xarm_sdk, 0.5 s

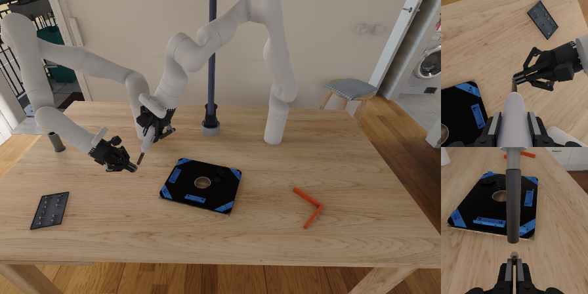R 411 -294 116, 7 78 -63, 100 -8 0, 3. L 419 -187 285, -4 -44 -90, -49 -77 40, 30. Camera 1072 28 783, -77 2 -64, 0 100 4
right.set_servo_cartesian([411.0, -294.0, 115.9, 179.6, -51.2, 85.7])
right.set_gripper_position(27)
left.set_servo_cartesian([419.3, -187.3, 285.2, 156.0, -10.4, -27.7])
left.set_gripper_position(298)

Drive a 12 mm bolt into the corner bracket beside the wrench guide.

right.set_gripper_position(0)
left.set_servo_cartesian([418.9, -188.5, 281.0, 156.0, -10.5, -27.7])
left.set_gripper_position(2)
